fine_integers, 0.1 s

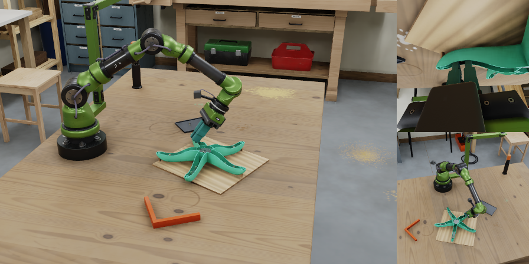R 387 104 45, -53 -26 -81, 49 -87 -4, 10. Camera 788 -1380 809, -23 87 -44, 97 25 -1
38663,10354,4461,27803,7437,-9202,993

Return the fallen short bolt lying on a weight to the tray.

38604,10286,4278,27799,7439,-9207,897
